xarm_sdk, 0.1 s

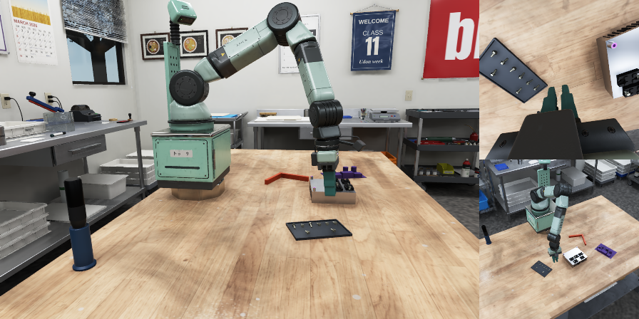R 461 -155 78, 10 -2 -100, 17 99 0, 12. Camera 391 -1065 372, -21 95 -22, 98 21 -2
arm.set_servo_cartesian([460.6, -154.6, 78.0, -179.8, 5.7, 170.1])
arm.set_gripper_position(110)

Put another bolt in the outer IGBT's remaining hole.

arm.set_servo_cartesian([445.9, -177.4, 71.4, -180.1, 5.5, 151.5])
